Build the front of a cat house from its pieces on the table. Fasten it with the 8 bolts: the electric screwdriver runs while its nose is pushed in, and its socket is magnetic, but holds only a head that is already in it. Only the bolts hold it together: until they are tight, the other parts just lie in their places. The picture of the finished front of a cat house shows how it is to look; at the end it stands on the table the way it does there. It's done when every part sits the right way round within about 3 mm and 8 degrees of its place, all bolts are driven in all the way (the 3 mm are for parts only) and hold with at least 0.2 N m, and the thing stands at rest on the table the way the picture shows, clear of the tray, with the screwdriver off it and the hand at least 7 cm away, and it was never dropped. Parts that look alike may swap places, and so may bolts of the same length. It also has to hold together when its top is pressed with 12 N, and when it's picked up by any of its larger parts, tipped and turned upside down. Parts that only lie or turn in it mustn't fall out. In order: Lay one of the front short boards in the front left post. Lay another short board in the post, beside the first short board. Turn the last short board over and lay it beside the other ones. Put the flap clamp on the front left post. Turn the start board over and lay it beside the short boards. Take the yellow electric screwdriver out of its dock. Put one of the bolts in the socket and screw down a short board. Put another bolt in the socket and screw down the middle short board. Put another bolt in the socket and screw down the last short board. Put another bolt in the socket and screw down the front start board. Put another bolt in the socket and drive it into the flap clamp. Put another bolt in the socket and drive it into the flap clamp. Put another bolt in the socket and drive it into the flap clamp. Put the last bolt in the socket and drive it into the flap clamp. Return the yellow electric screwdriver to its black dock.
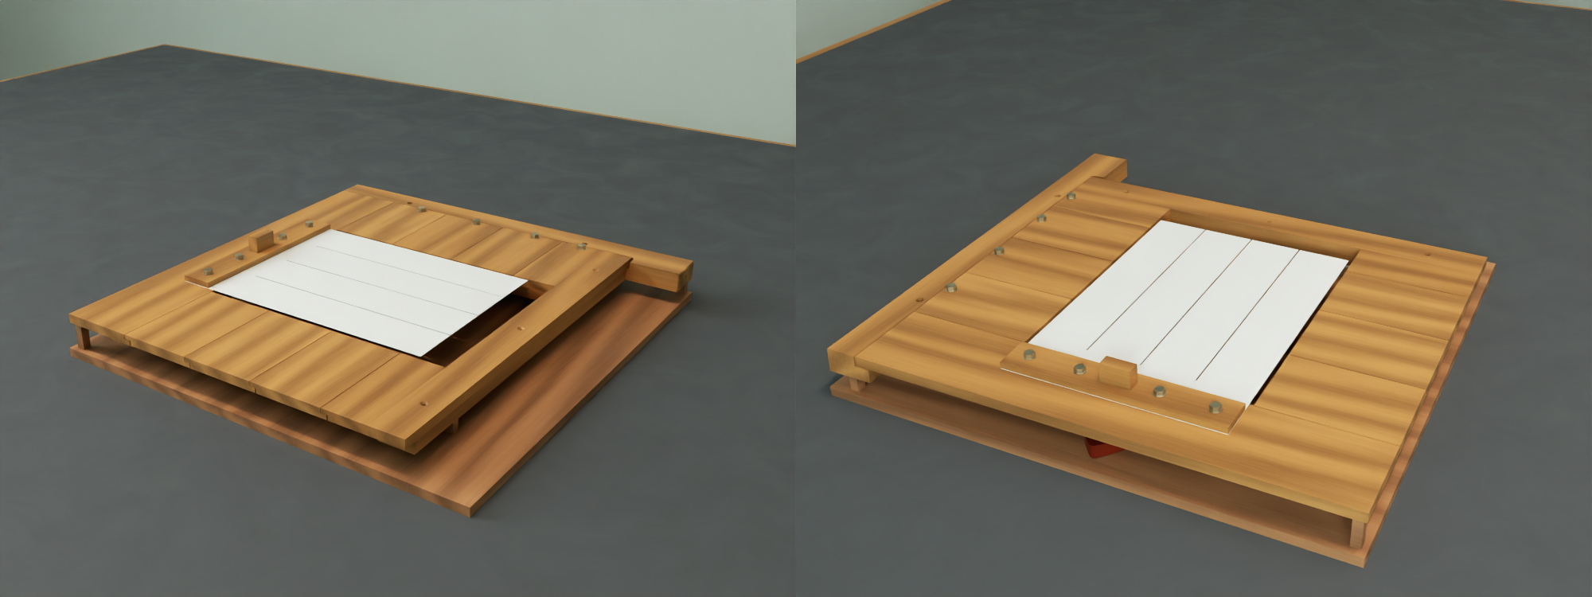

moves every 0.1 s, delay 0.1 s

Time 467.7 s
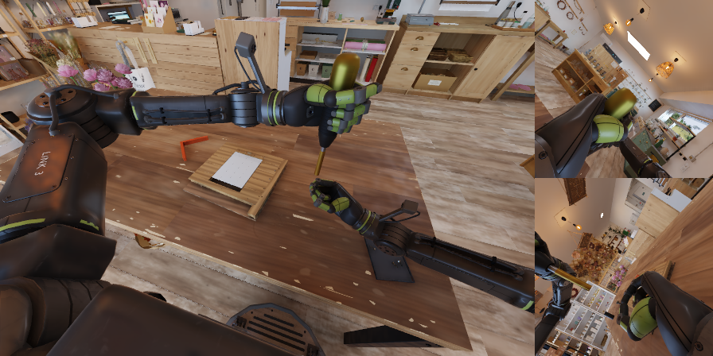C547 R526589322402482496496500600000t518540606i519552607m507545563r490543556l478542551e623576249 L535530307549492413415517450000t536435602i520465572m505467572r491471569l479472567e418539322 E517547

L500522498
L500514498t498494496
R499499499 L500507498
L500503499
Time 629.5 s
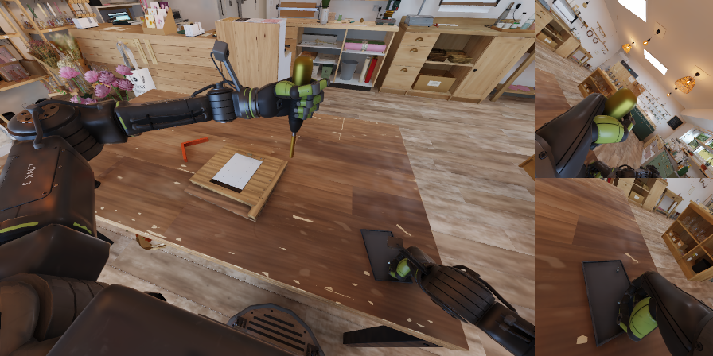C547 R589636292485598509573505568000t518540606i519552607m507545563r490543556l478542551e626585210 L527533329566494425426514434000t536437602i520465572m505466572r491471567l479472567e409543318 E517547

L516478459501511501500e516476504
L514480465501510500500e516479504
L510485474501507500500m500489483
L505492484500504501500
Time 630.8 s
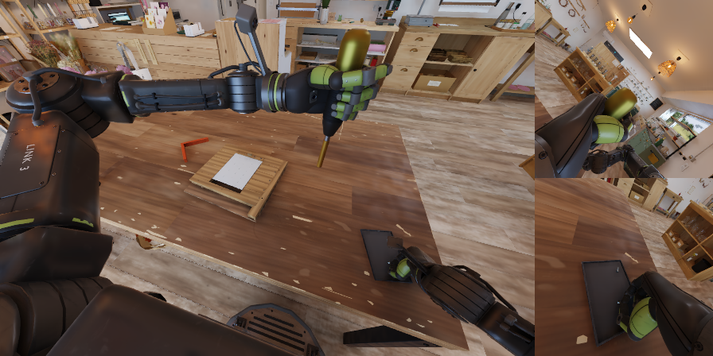C547 R588635292484598509574505568000t518540606i519552607m507545563r490543556l478542551e626585210 L536522307549494413414514450000t536437602i520465572m506466572r491471567l479472567e418533321 E517547

hold
R499498499
Lm500489484
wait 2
R498499501500499500500
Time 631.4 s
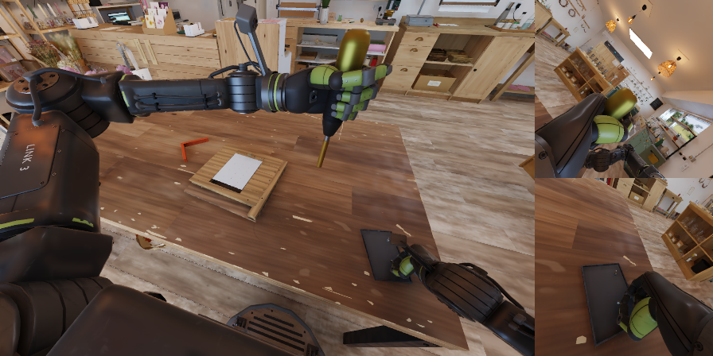C547 R588633292485598509574505568000t517540606i519552607m507545563r490543556l478542551e626584210 L536522307549494413414514450000t536437602i520465572m506466572r491471567l479472567e418533321 E517547

R494500504501499501500
R490500507502498502500e499505507 Ll499489480
R486500511503497503500e499505511
R480500515504495504500e498507515 Lm499489483
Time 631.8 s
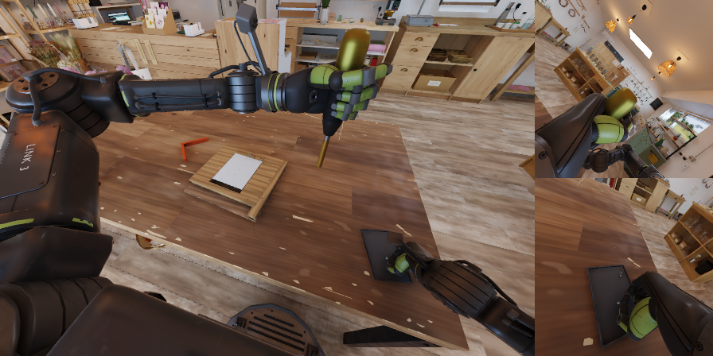C547 R586633294482598511572505569000t517540606i519552607m507545563r490543556l478542551e626585212 L536522307549494413414514450000t536437602i520465572m506466572r491471567l479472567e418533321 E517547

R474499520505494505500e497509519
R468498523507492507500e496508522
R461495526509490509500e497505524
R455491528510489512500e497502526
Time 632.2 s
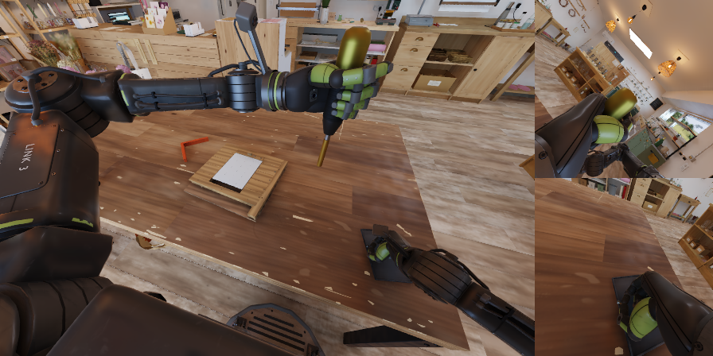C547 R573632304472595516564505577000t517540606i519552607m507545563r490543556l478542551e624588220 L536522307549494413414514450000t536437602i520465572m505466572r491471567l479472567e418532320 E517547

R452487529512487516500e498497526
R452484526512487518500e500493522
R456481521511487519500e501491519 L499499499m500489484
R460479517511487520500e502490515
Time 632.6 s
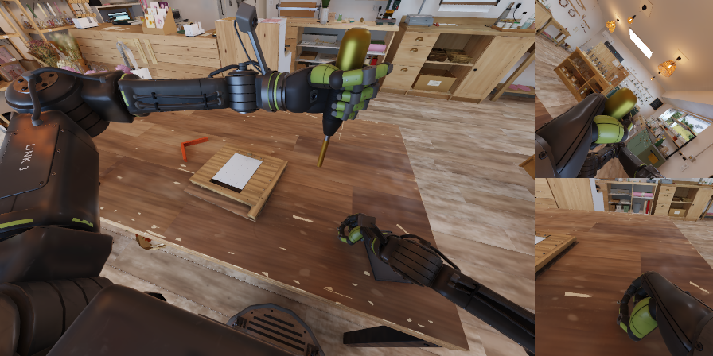C547 R552627316448582524547505588000t517540606i519552607m507545563r490543556l478542551e623589231 L536522307549494413414514450000t536437602i520465572m505466572r491471567l479472567e418533320 E517547

R464479513510487521500e503491512
R468477510509487522500e502491511
R472476508507487522500e501492510
R475476506506487522500e500492511
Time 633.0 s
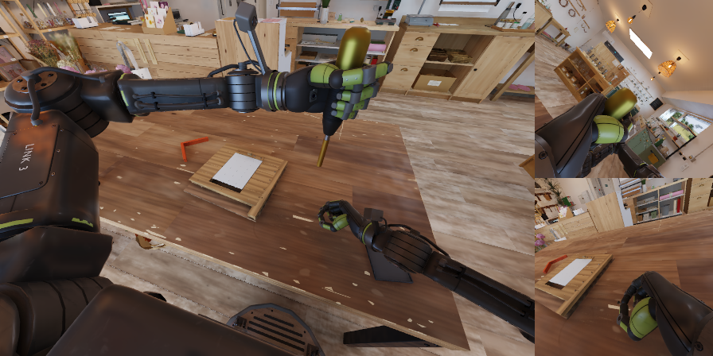C547 R536616322422559520528504596000t517540606i519552607m507545563r490543556l478542551e624584237 L535522307549494413414514450000t536437602i520465572m505466572r491471567l479472567e418533320 E517547

R478475505506488522500
R481475503505488522500 Lm501489483
R484475502503488521500
R488475501502489519500
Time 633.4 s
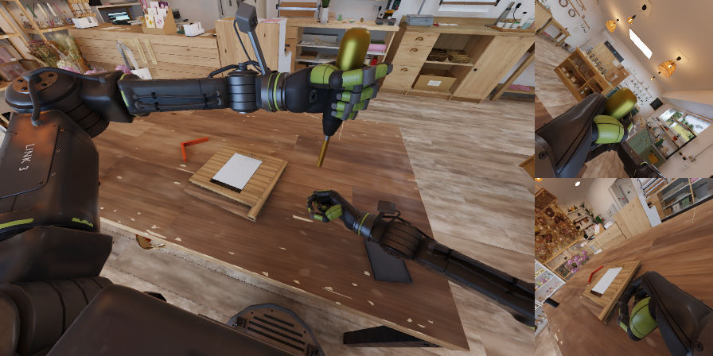C547 R526605323405530508509502600000t517540606i519552607m507545563r490543556l478542551e624581242 L536522307549494413414514450000t536437602i520465572m506466572r491471567l479472567e418533320 E517547

R491476500502490518500
R494477499501490516500
R497477499500490515500 Ll500489480
R499477498499490513500
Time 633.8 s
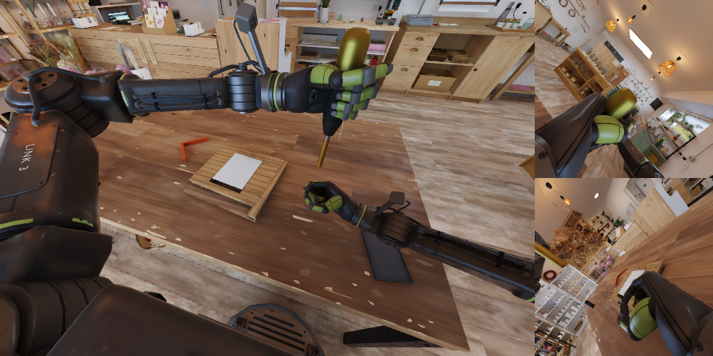C547 R523594323400505493493501600000t517540606i519552607m507545563r490543556l478542551e623573251 L535522307549494413414514450000t536437602i520465572m506466572r491471567l479472567e418533320 E517547

R501479498499491512500e497480515 Lm500489484
R503481498499493510500
R504483498499494508500e497483511
R504486498499494506500
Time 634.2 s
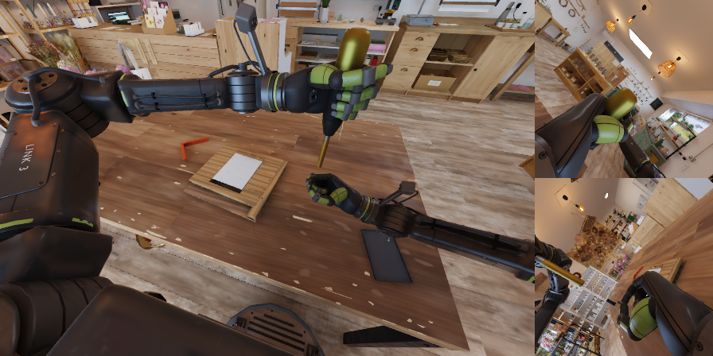C547 R524585322403488481481500598000t517540606i519552607m507545563r490543556l478542551e622565256 L535522307549494413414514450000t536437602i520465572m506466572r491471567l479472567e418533320 E517547

R504488498500496505500e498488507
R503492498500497503500
R501495499500498502500
Rt501503499
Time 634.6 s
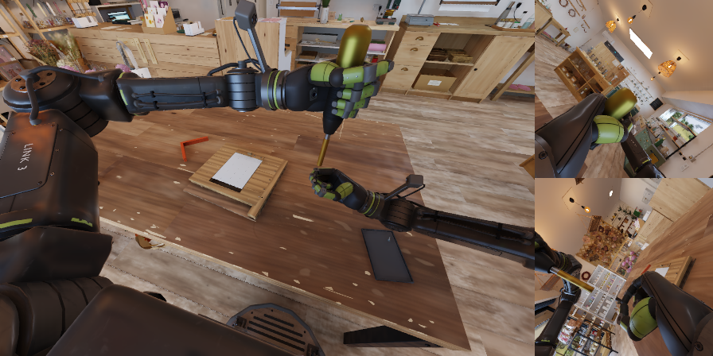C547 R526580321405482475475499597000t517540606i519552607m507545563r490543556l478542551e622559259 L535521307549494413414514450000t536437602i520465572m506466572r491471567l479472567e418532320 E517547

hold
Lm499489484l499489480
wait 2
R499502498
R499509498
